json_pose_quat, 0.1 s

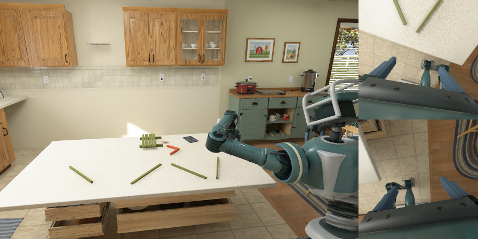R 431 -309 1010, 0 0 -100, 3 -100 0, 110. L 429 311 1010, 0 0 -100, 3 -100 0, 109. Base. Camera -719 885 1568, 93 -22 -29, -23 -97 0
{"right": {"position": [0.431, -0.309, 1.010], "rotation": [0.001, 1.000, 0.017, -0.001], "gripper": 0.110}, "left": {"position": [0.429, 0.311, 1.010], "rotation": [0.001, -1.000, -0.017, 0.002], "gripper": 0.109}, "base": [0.000, 0.000, 0.000]}

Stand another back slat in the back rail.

{"right": {"position": [0.432, -0.309, 1.009]}, "left": {"position": [0.430, 0.311, 1.010]}, "base": [0.005, 0.035, -0.007]}
